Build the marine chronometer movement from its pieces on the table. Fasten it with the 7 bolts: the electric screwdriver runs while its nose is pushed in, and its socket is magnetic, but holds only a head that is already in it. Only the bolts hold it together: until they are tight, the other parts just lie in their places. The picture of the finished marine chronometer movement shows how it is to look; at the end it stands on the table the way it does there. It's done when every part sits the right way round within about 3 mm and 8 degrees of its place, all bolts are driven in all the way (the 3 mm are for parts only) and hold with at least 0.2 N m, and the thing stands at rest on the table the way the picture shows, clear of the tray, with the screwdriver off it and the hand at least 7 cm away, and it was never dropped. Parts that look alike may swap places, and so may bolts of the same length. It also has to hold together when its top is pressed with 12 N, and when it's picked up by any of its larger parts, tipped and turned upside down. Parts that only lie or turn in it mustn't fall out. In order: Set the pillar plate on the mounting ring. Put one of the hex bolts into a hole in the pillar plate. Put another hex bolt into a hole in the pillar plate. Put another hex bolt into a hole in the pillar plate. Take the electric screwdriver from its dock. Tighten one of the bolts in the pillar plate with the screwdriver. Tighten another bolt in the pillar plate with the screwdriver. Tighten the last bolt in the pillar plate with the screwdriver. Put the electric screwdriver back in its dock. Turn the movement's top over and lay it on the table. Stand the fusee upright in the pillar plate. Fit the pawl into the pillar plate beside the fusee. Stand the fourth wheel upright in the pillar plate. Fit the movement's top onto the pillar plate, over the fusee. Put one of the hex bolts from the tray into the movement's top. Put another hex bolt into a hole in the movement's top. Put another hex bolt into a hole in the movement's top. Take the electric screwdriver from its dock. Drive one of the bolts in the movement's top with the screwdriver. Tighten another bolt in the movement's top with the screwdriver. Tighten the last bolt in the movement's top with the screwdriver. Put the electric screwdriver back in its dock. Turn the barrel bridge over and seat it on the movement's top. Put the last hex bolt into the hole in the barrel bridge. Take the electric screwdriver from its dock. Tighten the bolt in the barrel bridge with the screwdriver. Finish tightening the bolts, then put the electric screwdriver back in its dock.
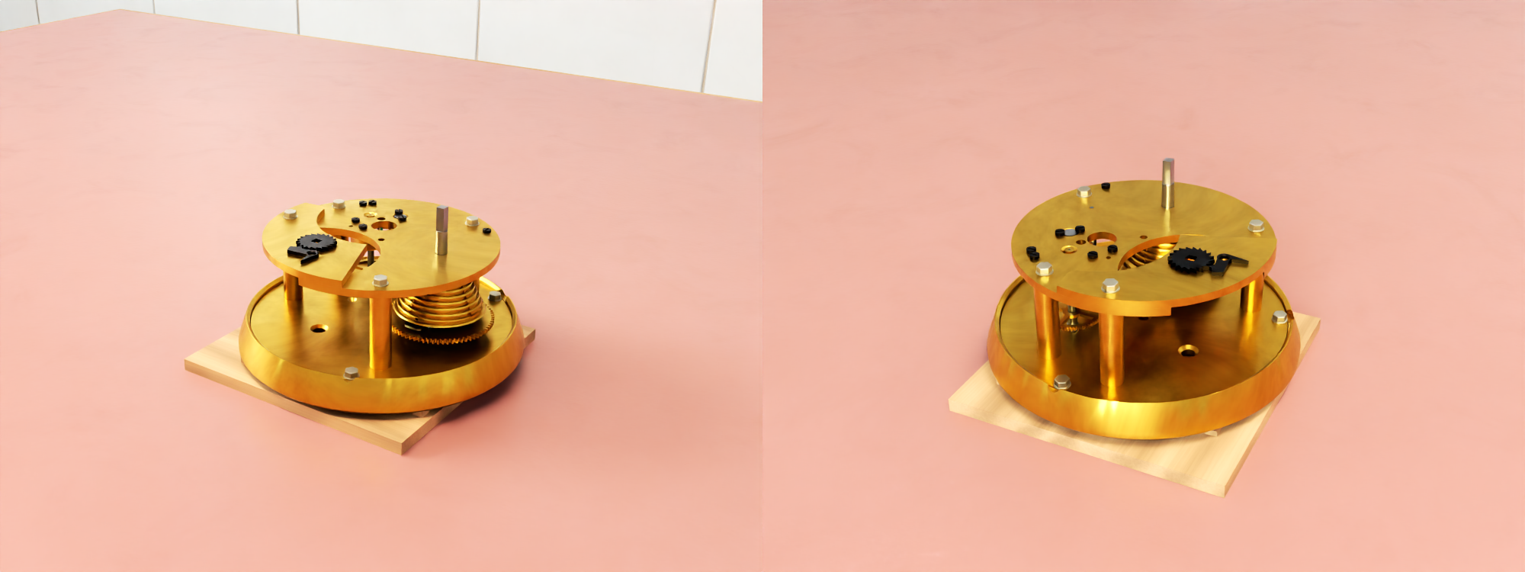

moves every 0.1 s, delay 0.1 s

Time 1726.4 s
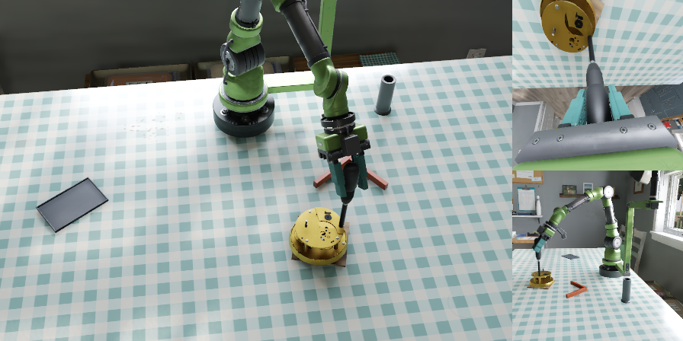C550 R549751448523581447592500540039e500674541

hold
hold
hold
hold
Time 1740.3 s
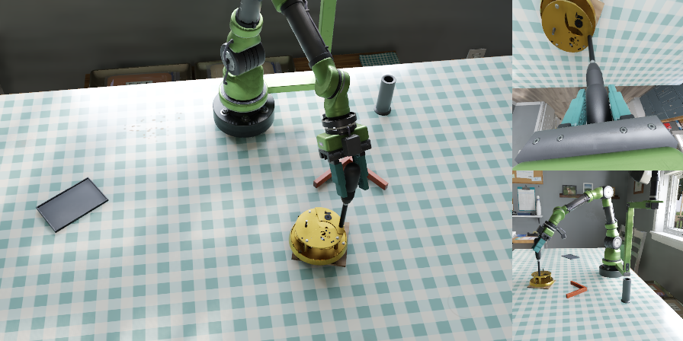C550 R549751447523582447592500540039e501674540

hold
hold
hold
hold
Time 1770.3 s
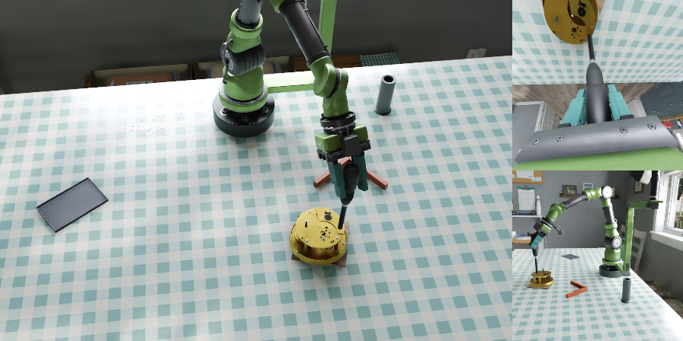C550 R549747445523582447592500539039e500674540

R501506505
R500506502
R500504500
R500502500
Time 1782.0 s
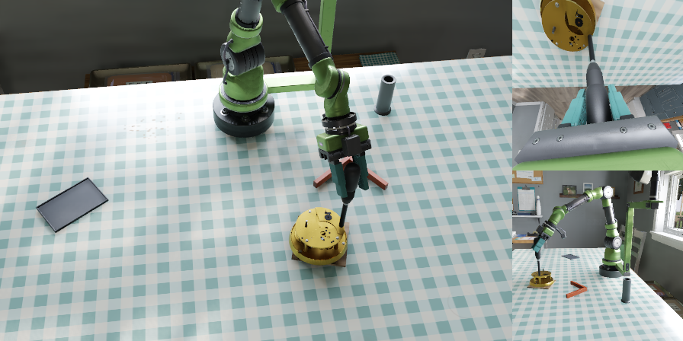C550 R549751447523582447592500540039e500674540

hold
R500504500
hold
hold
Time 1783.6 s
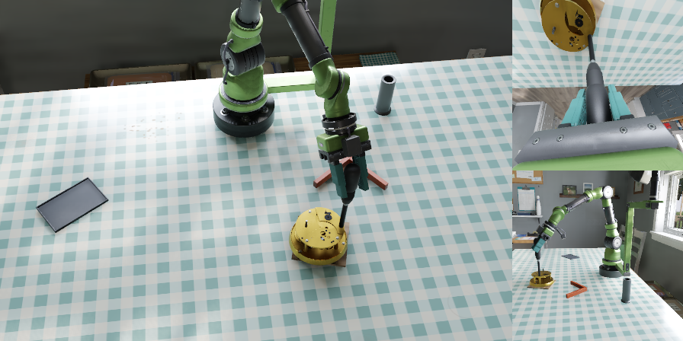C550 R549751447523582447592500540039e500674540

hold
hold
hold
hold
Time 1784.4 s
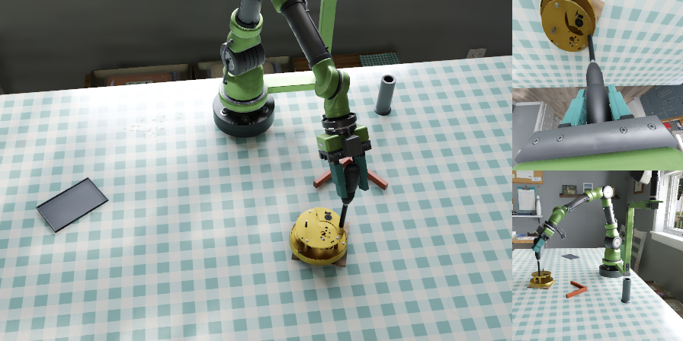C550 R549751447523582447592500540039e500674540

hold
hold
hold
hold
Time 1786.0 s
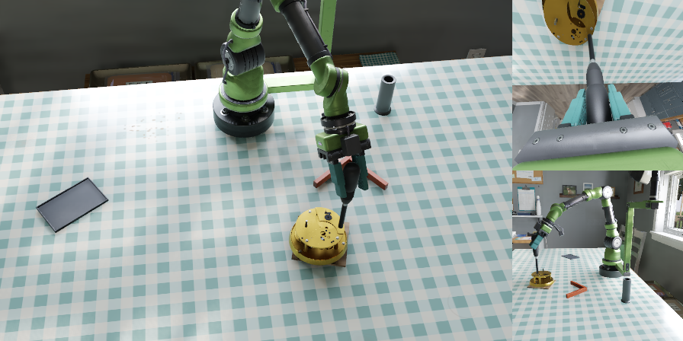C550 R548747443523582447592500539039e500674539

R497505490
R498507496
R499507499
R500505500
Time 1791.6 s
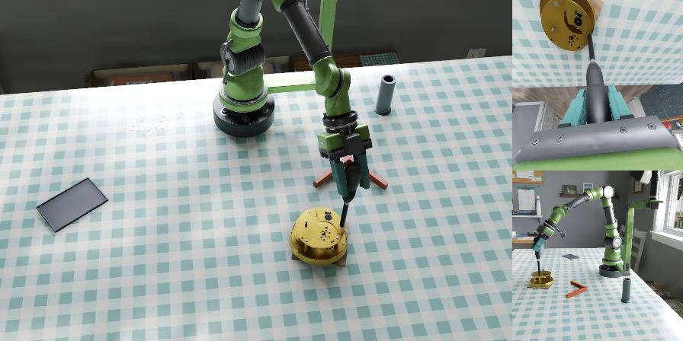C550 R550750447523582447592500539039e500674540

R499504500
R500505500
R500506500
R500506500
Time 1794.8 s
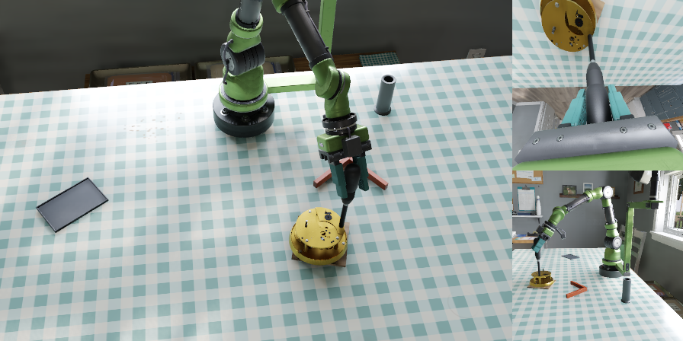C550 R549751447522582447592501540039e501674540

hold
hold
hold
hold
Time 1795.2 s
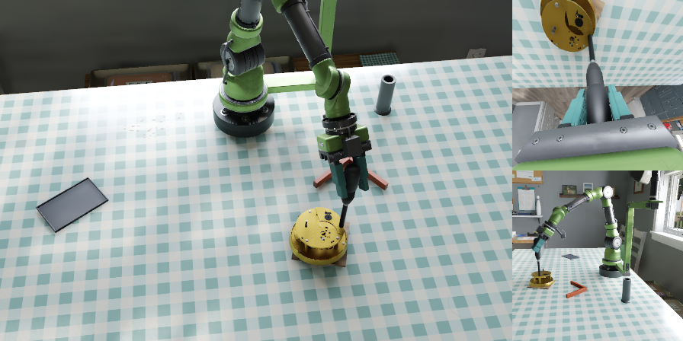C550 R549751447522582447592501539039e501674540

hold
hold
hold
hold
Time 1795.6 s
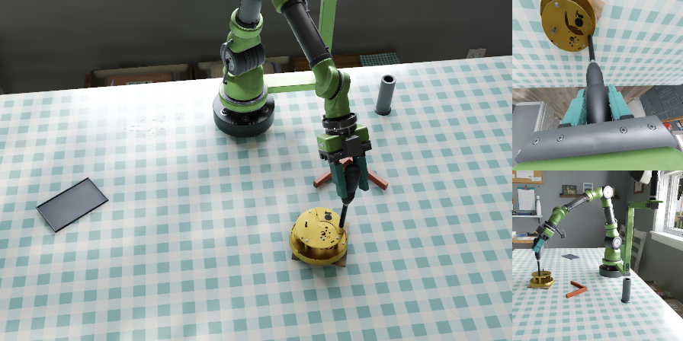C550 R549751447522582447592501539039e501674540

hold
hold
hold
hold
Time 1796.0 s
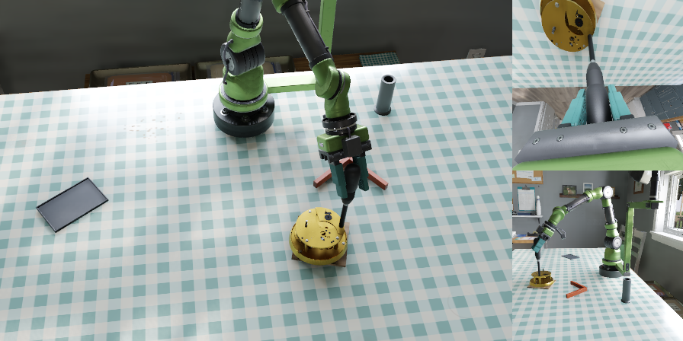C550 R549751447522582447592501539039e501674540

hold
hold
hold
hold
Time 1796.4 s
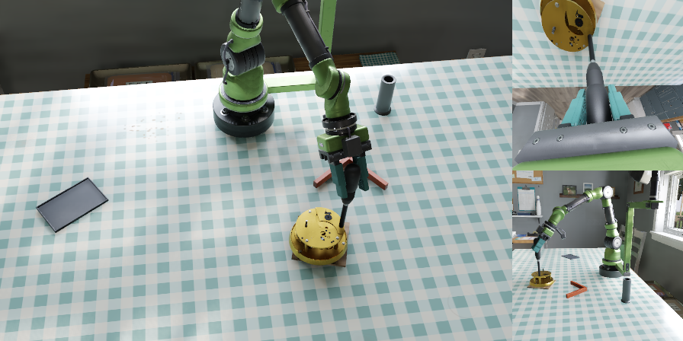C550 R549751447522582447592501540039e501674540

hold
hold
hold
hold
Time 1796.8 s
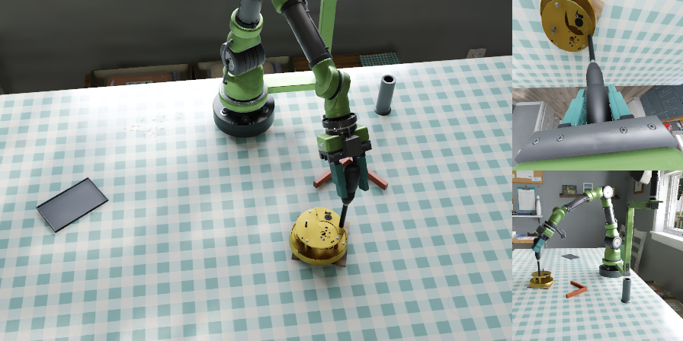C550 R549751447522582447592501540039e501674540

hold
hold
hold
hold
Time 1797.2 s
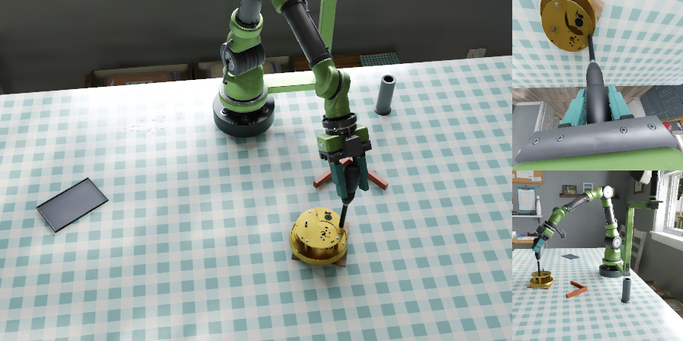C550 R549751447522582447592501540039e501674540

hold
hold
hold
hold
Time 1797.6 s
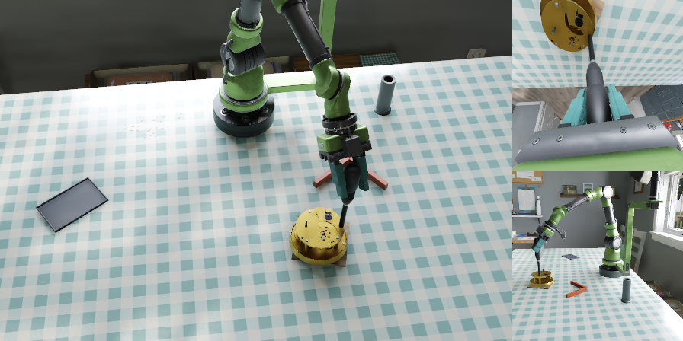C550 R549751447522582447592501540039e501674540

hold
hold
hold
hold
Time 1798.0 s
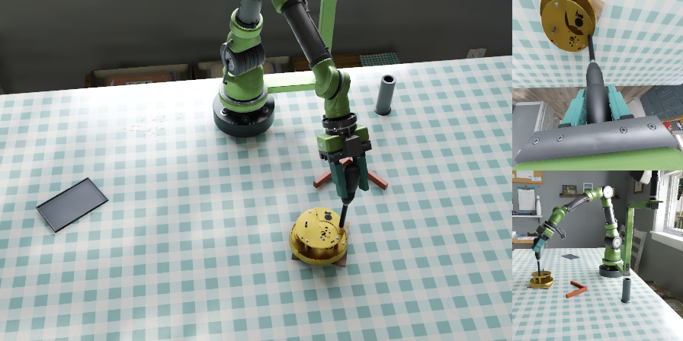C550 R549751447522582447592500540039e501674540

hold
hold
hold
hold
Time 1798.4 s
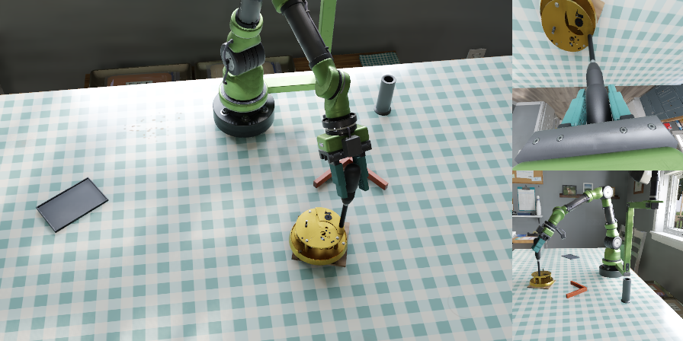C550 R549751447522582447592501540039e501674540

hold
hold
hold
hold
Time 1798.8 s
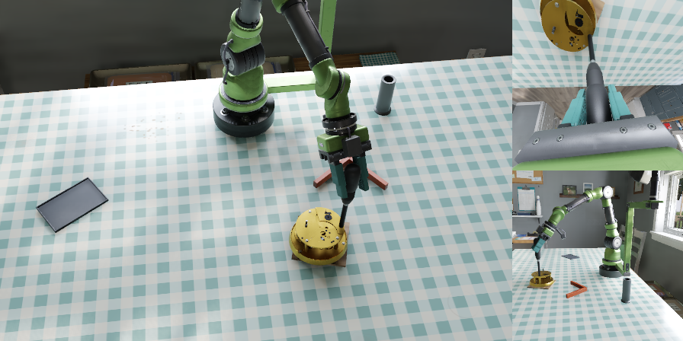C550 R549751447522582447592500540039e501674540

hold
hold
R500502501
R500500501
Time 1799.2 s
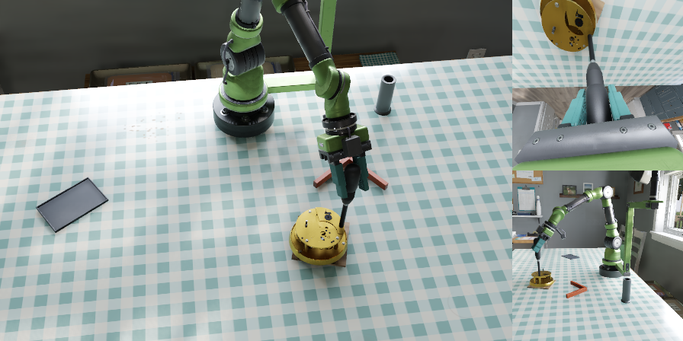C550 R549751447522582447592500540039e501674540

R500496500
R500491498
R498487493
R495490487
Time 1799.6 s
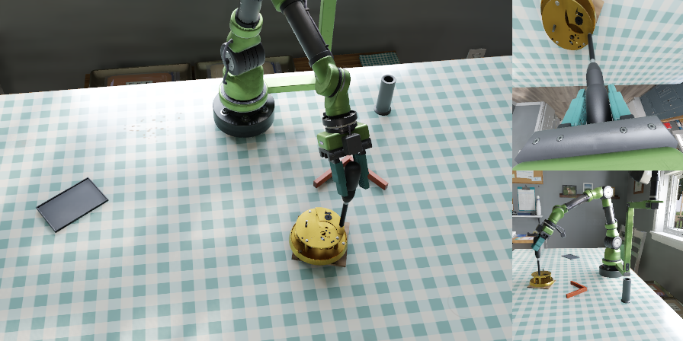C550 R549748446523582447592500539039e500674540

R494497484
R495503485
R497506490
R499508496
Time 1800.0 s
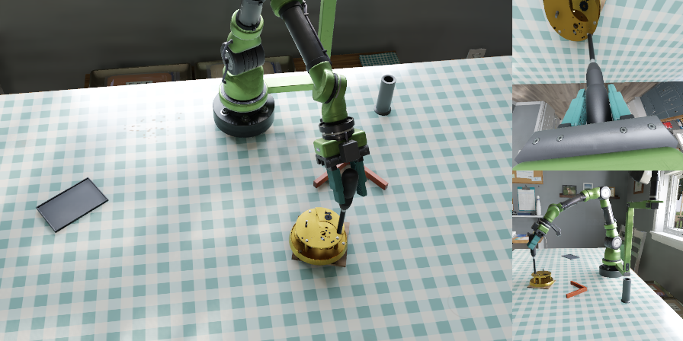C550 R547748440523582447592500539039e501675536

R500506499
R500505500
R500504500
R501503501
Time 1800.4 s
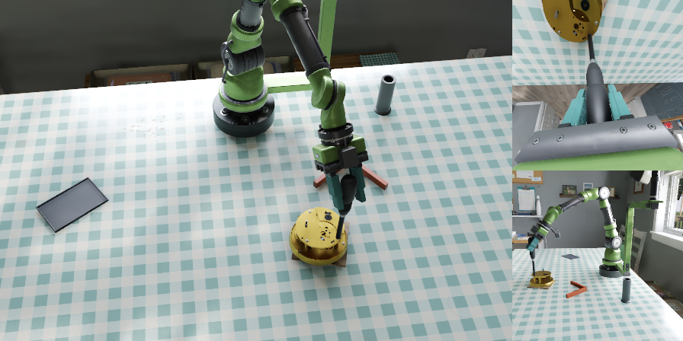C550 R547751439523582447592500539039e502676535

R501504501
R500505501
R500506500
R500506500
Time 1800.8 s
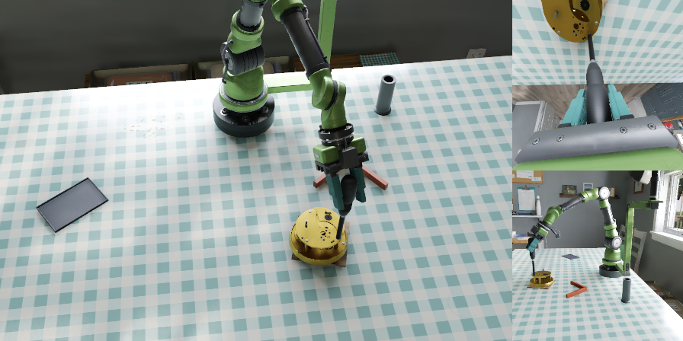C550 R547751439523581447592500540039e502676535

R499506500
hold
hold
R500505500
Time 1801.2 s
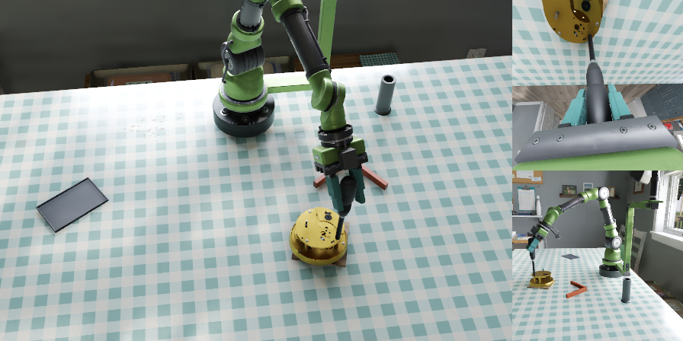C550 R547752439523582447592500540039e502676534

hold
R500504500
hold
hold
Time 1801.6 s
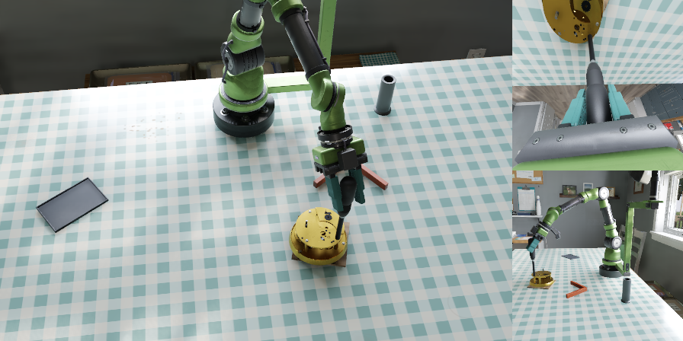C550 R547752439523582447592500540039e502676534

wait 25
R501503500
R500501500
R500498500
R500493501
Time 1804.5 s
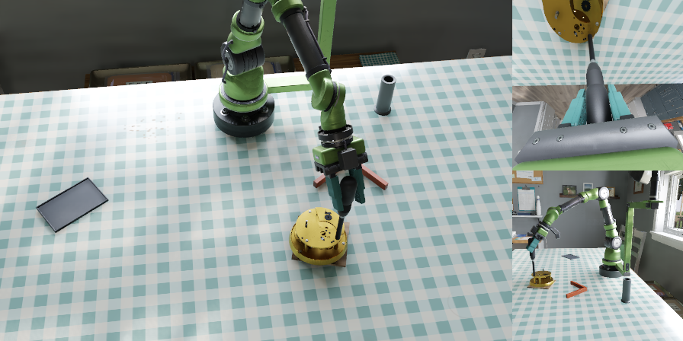C550 R547752439522582447592500540039e502676534

R501488502
R504486507
R505491512
R506496515
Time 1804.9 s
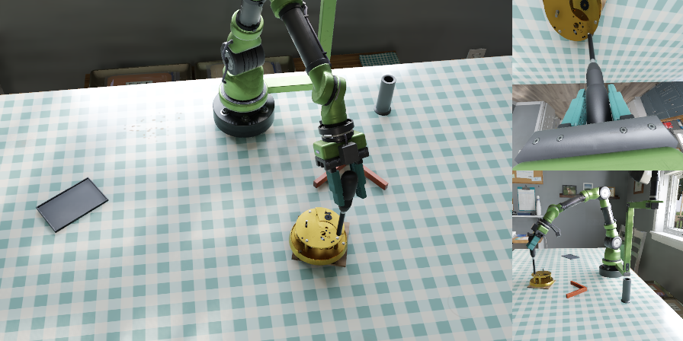C550 R547748440523582447592500539039e501675536

R505502516
R504505511
R501506505
R500505502
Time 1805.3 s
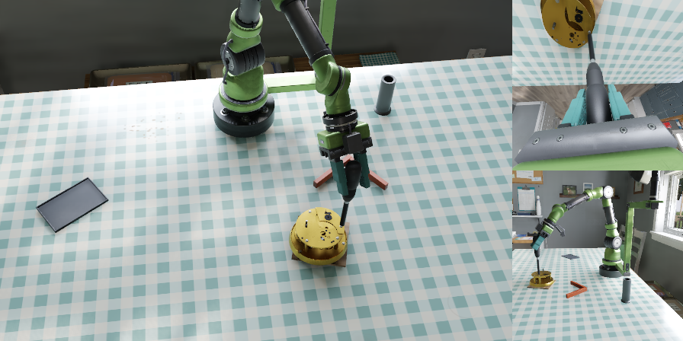C550 R550748446523582447592500539039e500674540

R500504500
R500503500
R499503500
R499504500
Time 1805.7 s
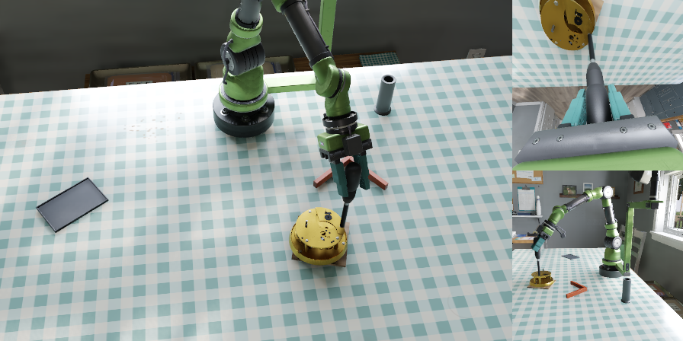C550 R550750447523582447592500539039e500674540

R499505500
R500506501
R499506501
R499506501
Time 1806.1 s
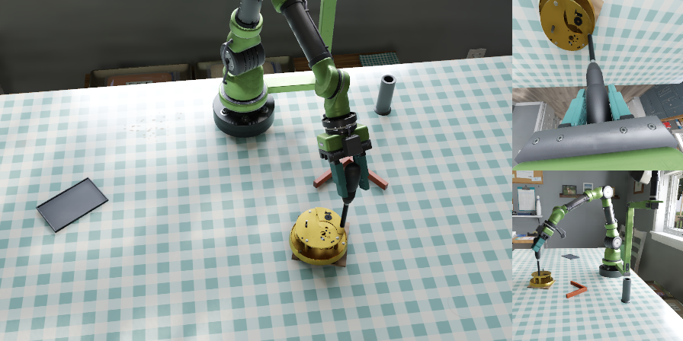C550 R550750447523581447592500539039e500674540

hold
hold
hold
hold
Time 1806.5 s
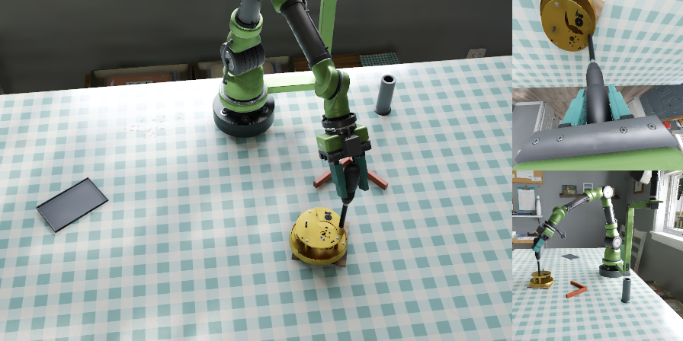C550 R549751447523582447592500540039e500674540

R500504500
hold
hold
hold
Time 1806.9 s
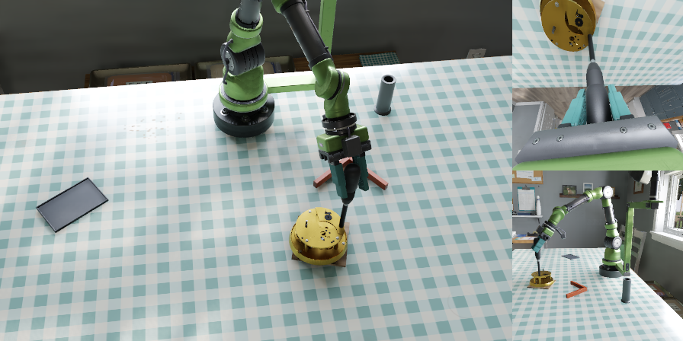C550 R549751447523582447592500540039e500674540

hold
hold
hold
hold
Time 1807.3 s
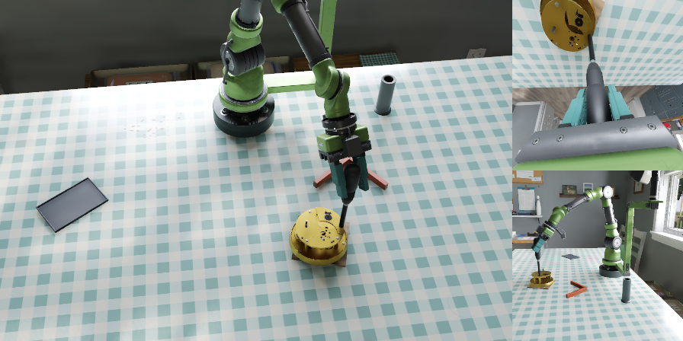C550 R549751447523582447592500540039e500674540

hold
hold
hold
hold
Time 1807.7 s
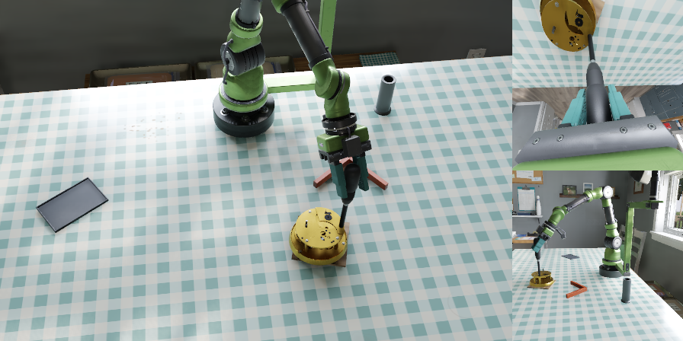C550 R549751447523582447592500540039e500674540

hold
hold
hold
hold
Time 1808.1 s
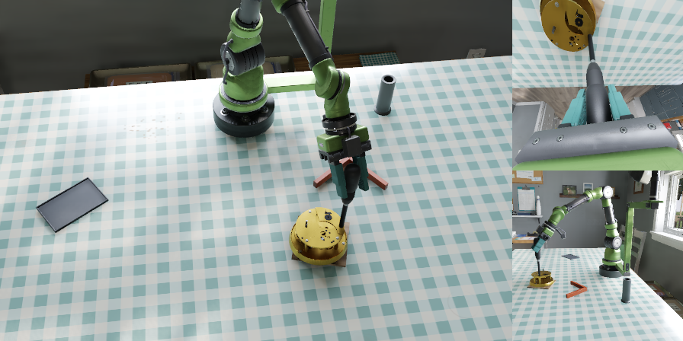C550 R549751447523582447592500540039e500674540

hold
hold
hold
hold
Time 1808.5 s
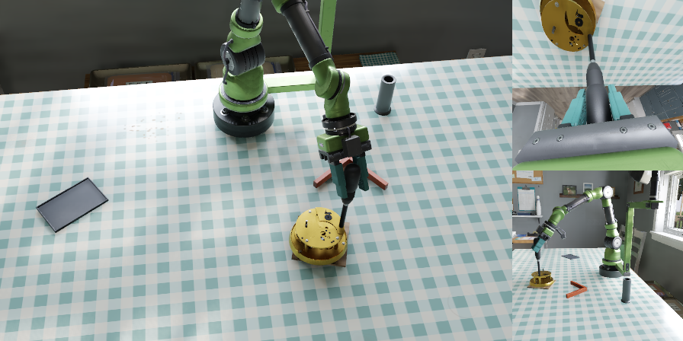C550 R549751447523582447592500540039e500674540

hold
hold
hold
hold
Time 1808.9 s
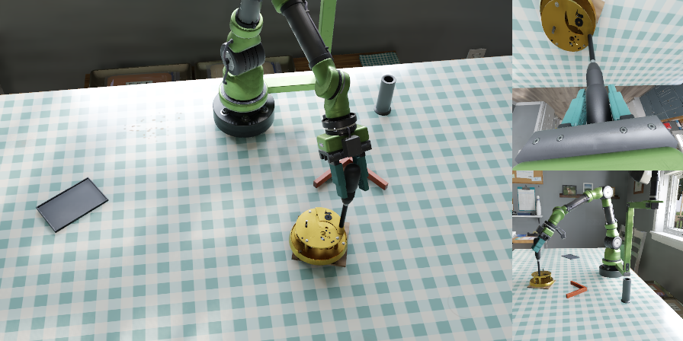C550 R549751447523582447592500540039e500674540

hold
hold
hold
hold
